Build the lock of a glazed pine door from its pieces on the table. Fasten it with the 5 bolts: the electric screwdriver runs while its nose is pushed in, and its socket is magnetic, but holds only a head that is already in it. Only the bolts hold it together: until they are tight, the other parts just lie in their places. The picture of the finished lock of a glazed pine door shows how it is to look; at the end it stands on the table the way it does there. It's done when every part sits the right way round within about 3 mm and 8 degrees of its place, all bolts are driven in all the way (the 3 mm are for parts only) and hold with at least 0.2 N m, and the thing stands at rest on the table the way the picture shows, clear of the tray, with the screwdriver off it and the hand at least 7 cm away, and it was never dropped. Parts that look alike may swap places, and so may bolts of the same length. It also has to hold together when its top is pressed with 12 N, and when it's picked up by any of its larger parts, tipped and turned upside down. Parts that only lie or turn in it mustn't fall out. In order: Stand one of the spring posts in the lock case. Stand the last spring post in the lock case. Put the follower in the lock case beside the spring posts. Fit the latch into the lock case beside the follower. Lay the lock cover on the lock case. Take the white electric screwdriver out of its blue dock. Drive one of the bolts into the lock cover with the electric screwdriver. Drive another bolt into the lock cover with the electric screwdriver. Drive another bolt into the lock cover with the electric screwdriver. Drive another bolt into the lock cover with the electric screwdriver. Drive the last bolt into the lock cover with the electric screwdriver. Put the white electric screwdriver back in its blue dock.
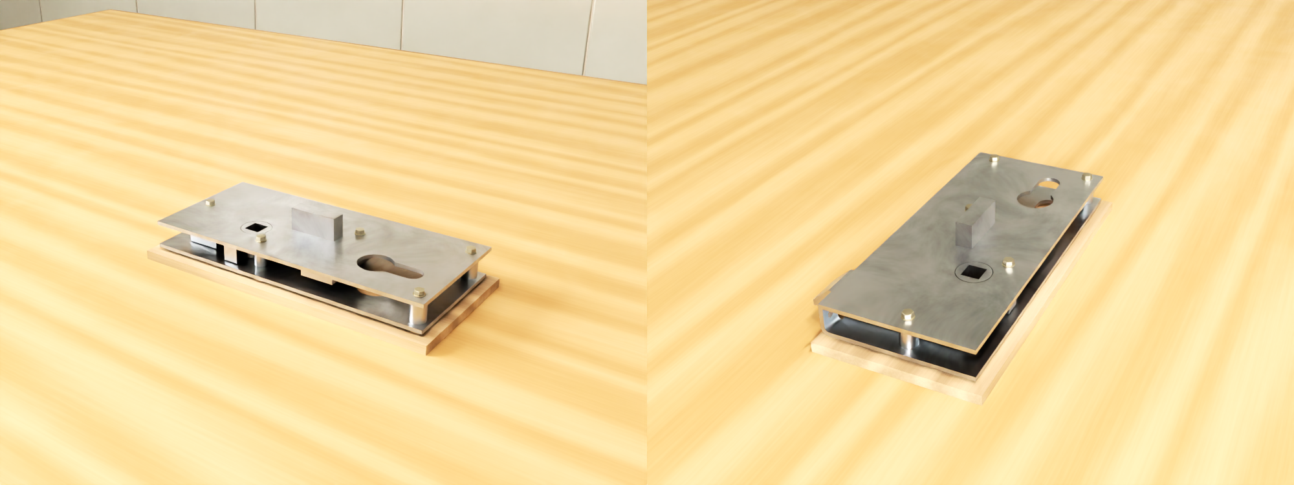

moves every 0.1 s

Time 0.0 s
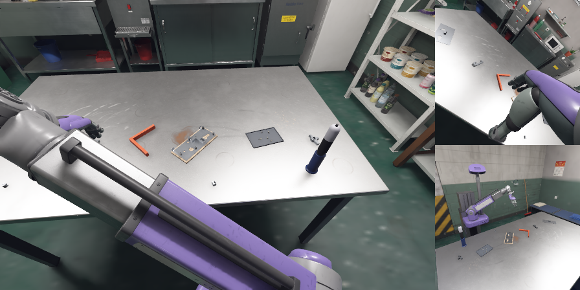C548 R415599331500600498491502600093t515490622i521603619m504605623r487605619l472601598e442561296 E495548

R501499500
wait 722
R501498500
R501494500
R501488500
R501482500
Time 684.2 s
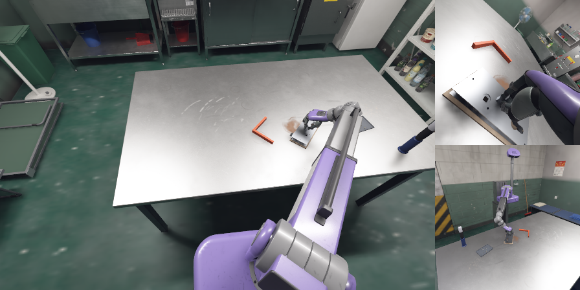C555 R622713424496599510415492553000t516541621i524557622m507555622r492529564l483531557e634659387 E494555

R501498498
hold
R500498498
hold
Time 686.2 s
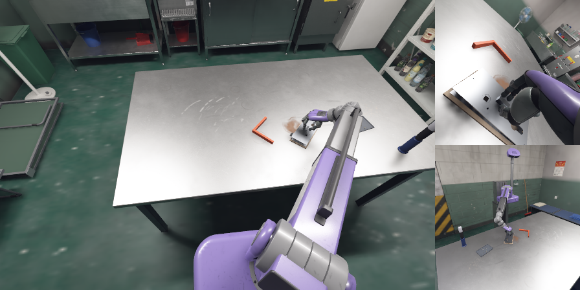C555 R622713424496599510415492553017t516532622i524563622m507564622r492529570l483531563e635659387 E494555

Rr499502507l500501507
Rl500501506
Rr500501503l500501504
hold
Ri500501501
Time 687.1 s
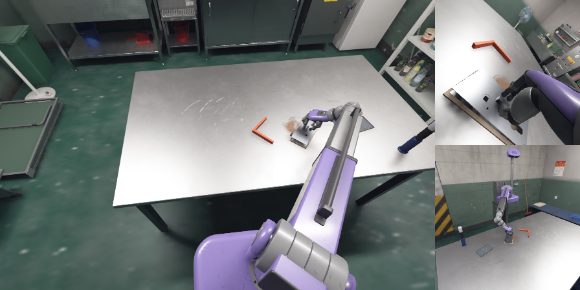C555 R622713424496599510415492553018t516531622i524565623m507564623r491531578l482532570e635659387 E494555

R499488500
R499483500
R501479500
R502477500
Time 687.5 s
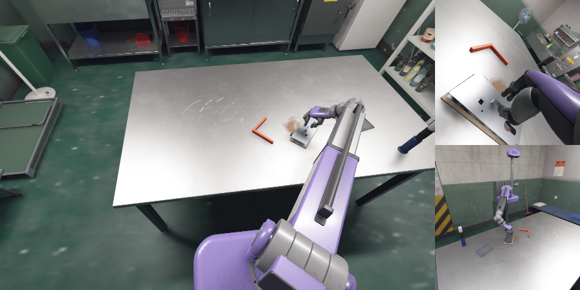C555 R622707424497599510415492553018t516531622i524564623m507564623r491531578l482532570e635655387 E494555

R503480501
R502484502
R501491501
hold
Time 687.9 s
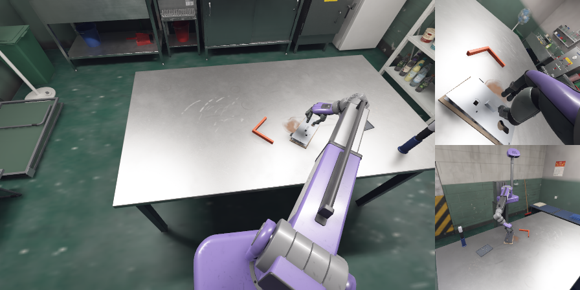C555 R623702425497599510415492553018t516531622i524564623m507564623r491531578l482532570e635649388 E494555

hold
hold
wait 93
B500494500
B500482500
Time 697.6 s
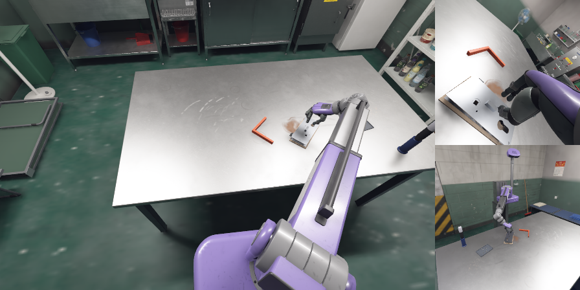C555 R624702425497599510415492553018t516531622i524564623m507564623r491531578l482532570e636649388 E494555

B500465501
B500452501
B500444501
B500445501
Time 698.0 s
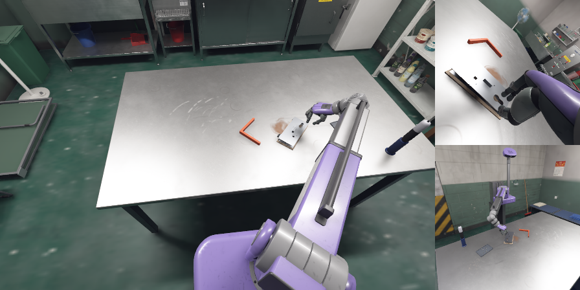C555 R622700427497599510416492553018t516531622i524564623m507564623r491531578l482532570e631647389 E494555

B500449501
B500460501
B500475500
hold
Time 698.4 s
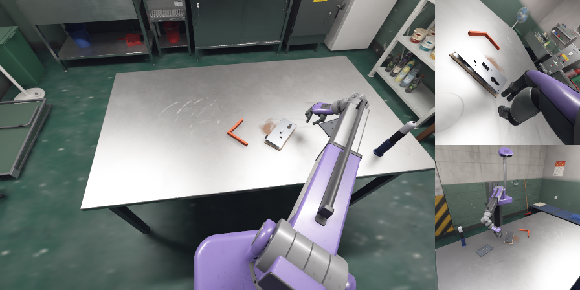C555 R621700429496599510416492553018t516531622i524564623m507564623r491531578l482532570e632647392 E494555

hold
hold
hold
hold
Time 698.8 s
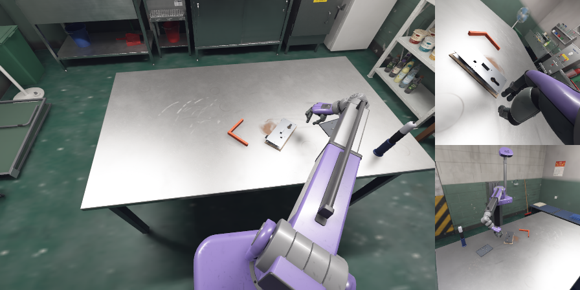C555 R622700429497599510416492553018t516531622i524564623m507564623r491531578l482532570e634647392 E494555

hold
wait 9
R498499501t499498500i500501500m500502500
R494499504t499494500i500505500m500506500
R488499507499501499500t500491500i500509500m500509500
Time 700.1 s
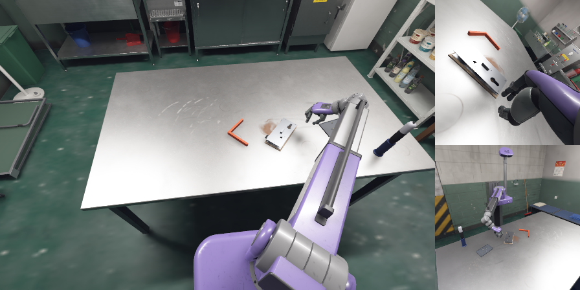C555 R621700430497599510416492553022t515529622i524566623m507566623r491531578l482532570e633647393 E494555

R479499511497502499500t500489500i500510500m500510500
R470501514496503499500t500489500i500510499m500511500
R463504518496504499500t500488500i500511499m500511500
R459508518496504498500t500488500i500512500m500511500
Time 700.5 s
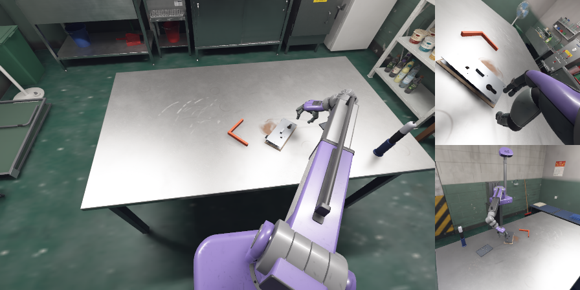C555 R611700435498600505418496556048t515516622i524578623m507580623r491531578l482532570e624647398 E494555

R460510514496504499500t500488500i499510500m500511500
R465511509497503499500t500489500i500511499m500511500
R476508506t500489500i500511498m500511500
R485505504499501500500t500489500i500511498m500511500
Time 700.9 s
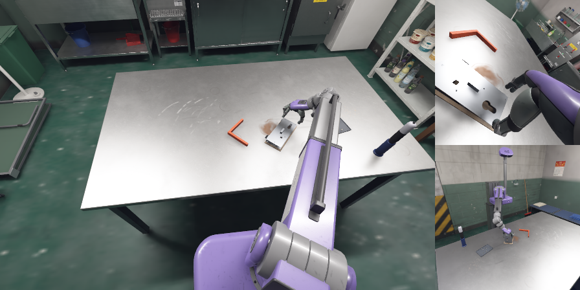C555 R598705439500600500420500560076t515502622i524593622m507593623r491531578l482532570e611649403 E494555

R493502501t500488500i500510497m500511500
Ri500507498m499509500
R500499499
hold
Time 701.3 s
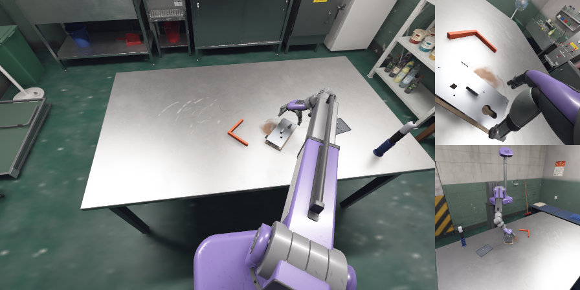C555 R597705440500600500420500560093t515491622i524603619m506605623r491531578l482532570e610650403 E494555

hold
hold
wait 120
R500502500
R501507500
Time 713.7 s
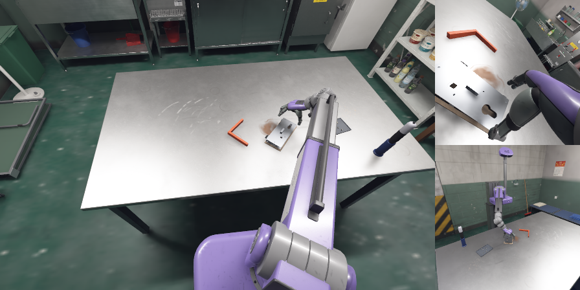C555 R597706440500600500420500560093t515490622i524603619m506605623r491531578l482532570e610650403 E494555

R501513500
R500517500
R499517500
R498514500
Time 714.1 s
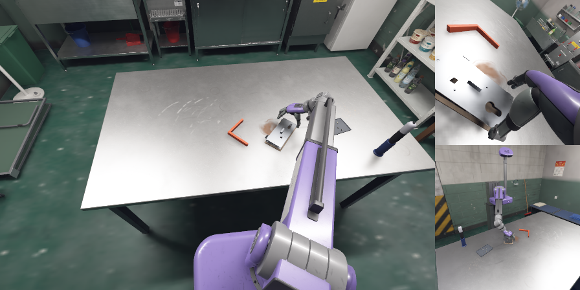C555 R597712440499600500420500560093t515490622i524603619m506605623r491531578l482532570e610656404 E494555

R499509500
R498505500
R498501500
R498500501
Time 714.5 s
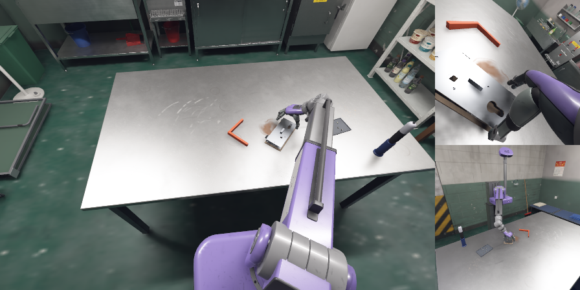C555 R596714440500600500420500560093t515489622i524603619m506605623r491531578l482532571e610658404 E494555

R498499501t500501500
R498499501
R499499501
hold
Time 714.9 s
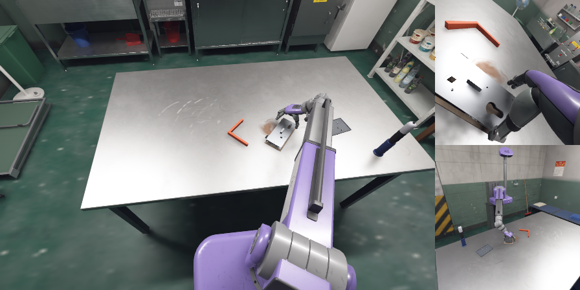C555 R596714441500600500420500560093t515489622i524603619m506605623r491531578l482532571e609658405 E494555

hold
hold
hold
Rt500502500
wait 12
Rt500500501
hold
hold
Rt500501500
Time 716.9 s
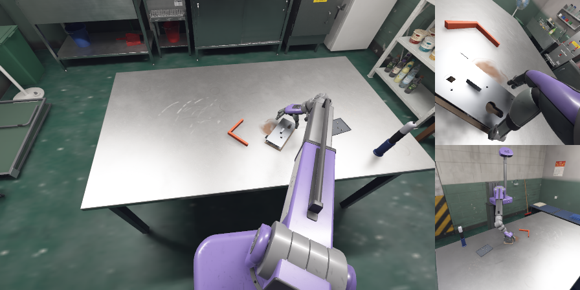C555 R596714441500600500420500560093t515490622i524603619m506605623r491531578l482532571e609658405 E494555

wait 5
Rt500501500
hold
hold
hold
Rt500501500
hold
hold
R500499499
R501499498
R501498497
R502496497
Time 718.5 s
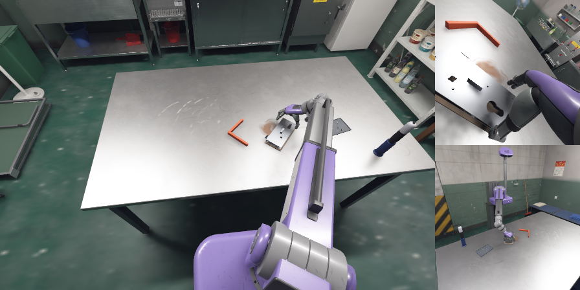C555 R596714441500600500420500560093t515491622i524603619m506605623r491531578l482532571e609658405 E494555

R501491498t500499500
R501483499
R500479499
R500479499
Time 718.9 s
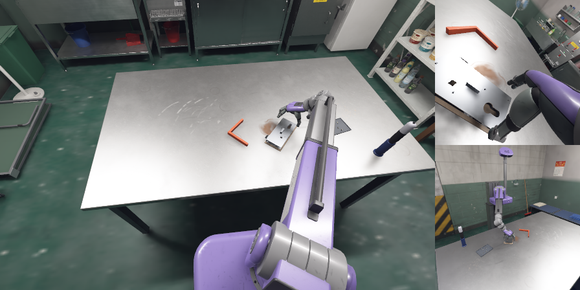C555 R596709440500600500420500560093t515490622i524603619m506605623r491531578l482532571e610654404 E494555

R500485499
R500492499
hold
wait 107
E495500
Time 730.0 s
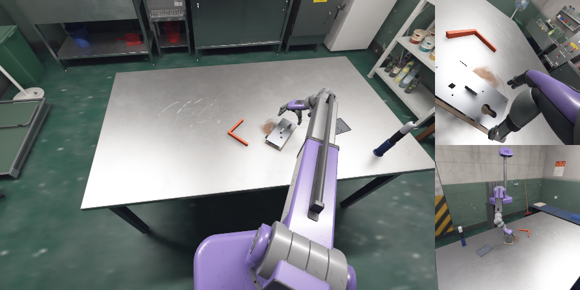C555 R597706440500600500420500560093t515490622i524603619m506605623r491531578l482532571e610651404 E494555

E475500
E444500
E413500
E395500
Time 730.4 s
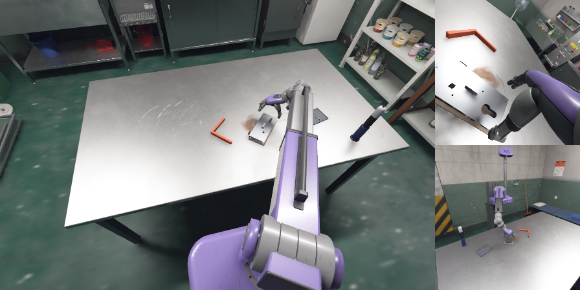C555 R571706451500600500413500550093t515490622i524603619m506605623r491531578l482532571e588651416 E484555

E397500
E422500
hold
hold
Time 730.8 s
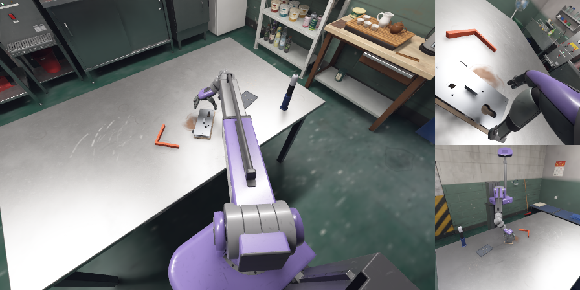C554 R479705463500600500401500512093t515490622i524603619m506605623r491531578l482532571e509650438 E463555

hold
hold
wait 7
Ri499501500r500500502
Rr499505517l499502507
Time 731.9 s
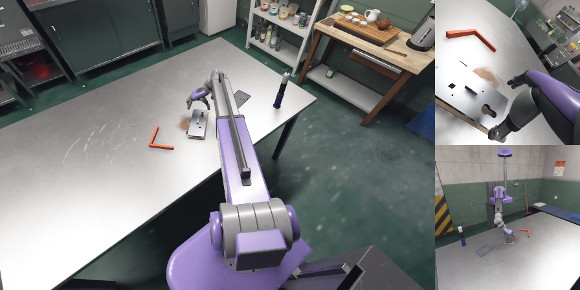C554 R470705462500600500400500508093t515490622i524603619m506605623r491531578l482532571e500650439 E462555

Ri498500500m499500500r497524537l496512524
Ri498500500m498500500r495558540l491543534
Rr496562525l490562522
Rr500545507l493554505
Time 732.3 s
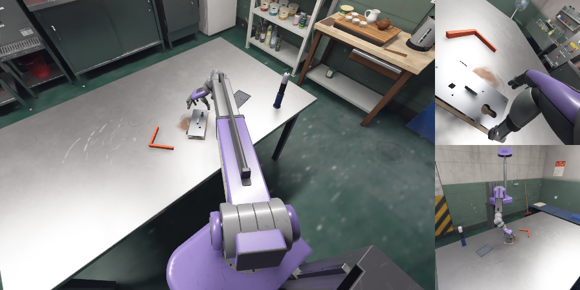C554 R470705462500600500400500508093t515490622i522604619m504605623r487580622l473569606e500650439 E462555

Rr501525497l497531493
Rl500512495
Rl501505497
hold
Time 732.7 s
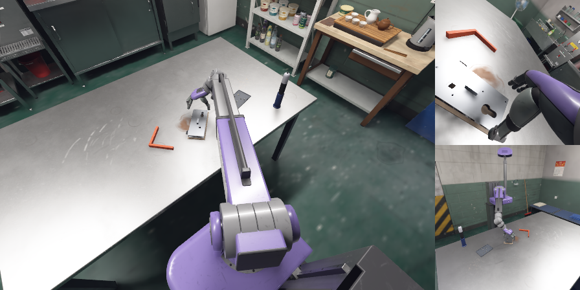C554 R470705462500600500400500508093t515489622i521604619m504605623r488605620l472601599e500650439 E462555

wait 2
R501498499
R504497501501501498500
R509496504501503496500
R516494507502506493500
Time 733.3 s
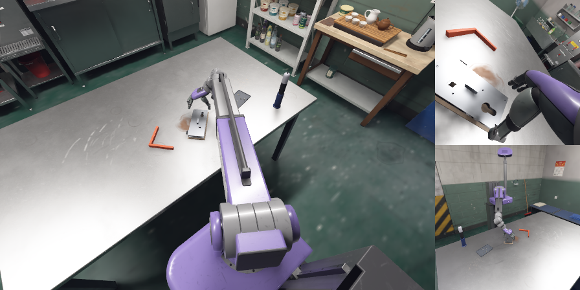C554 R471704463502600500400502510093t515489622i521604619m504605623r488605619l472602598e500649439 E462555

R523491509502508490500
R530489511502510487500
R534489513503511485500
R537489512503513484500
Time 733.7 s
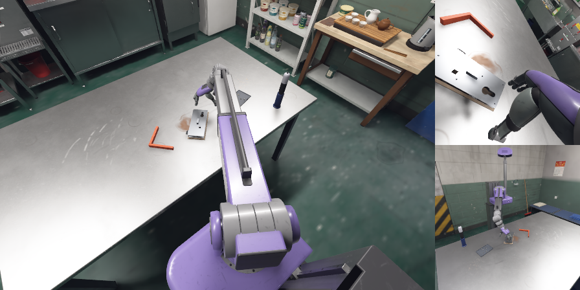C554 R482702467517599501404516522093t515489622i521604619m504605623r488605619l472602598e503643439 E462555

R539489510504513484500
R540489509504514484500
R541491509505514484500
R541491509505514484500
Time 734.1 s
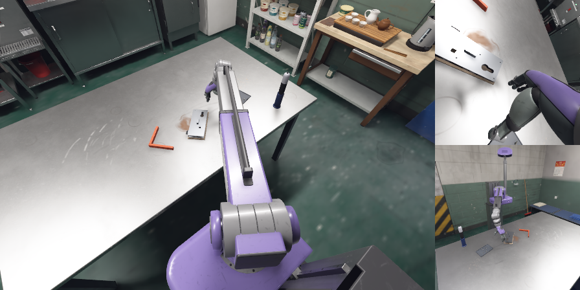C554 R497698471537593501414534539093t515489622i521604619m504605623r488605619l472602598e505638438 E462555

R541491508506513485500
R541490507507513485500
R542491505507513485500
R543491504507513485500
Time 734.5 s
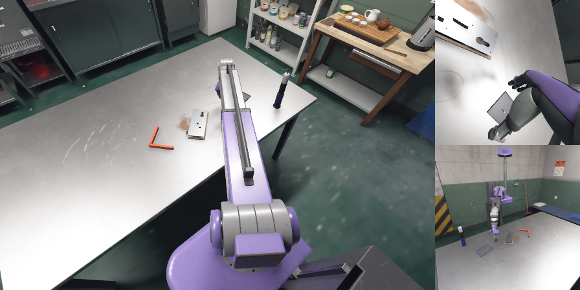C554 R513695474554584499430545556093t515489622i521604619m504605623r488605619l472602598e508636436 E462555

R544492503508513485500
R543492503509512484500
R542492502509511484500
R541491502510511484500
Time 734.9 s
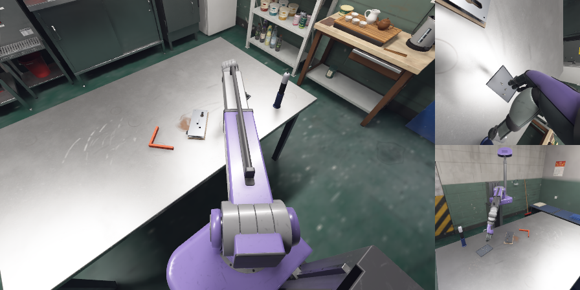C554 R530692476569573497450550571093t515489622i521604619m504605623r488605619l472602598e512636434 E462555

R541491501510511485500
R541493499511510485500
R541494498511508484500
R540495497512507484500
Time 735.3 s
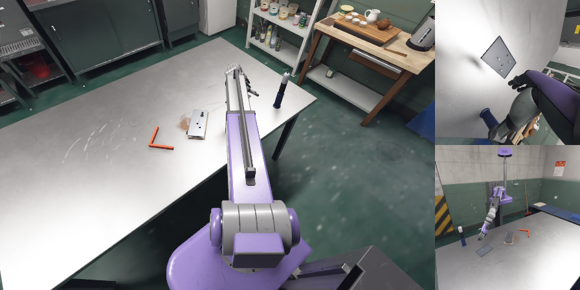C554 R546689476581559496470547583093t515489622i521604619m504605623r488605619l472602598e516640431 E462555

R537495498513506484500
R534495498513504484500
R532495497514503484500
R529496496514501484500
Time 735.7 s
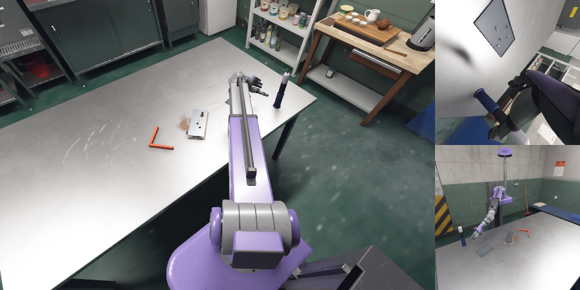C554 R560687476591542498485537592093t515489622i521604619m504605623r488605619l472602598e519647427 E462555

R526497496514499484500
R522498497513496485500
R519498498513493486500
R515500499512492487500
